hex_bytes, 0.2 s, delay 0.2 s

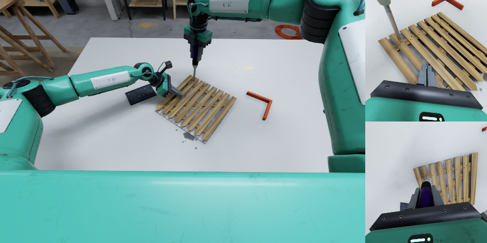R 62 416 607, 1 100 0, 76 0 -65, 30. L -19 556 505, 70 71 6, 8 0 -100, 2. Base. Camera 601, 0 86 52, 100 0 0

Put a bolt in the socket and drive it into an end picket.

7F87F5800800800800FFF800800800800800800FFF800800800
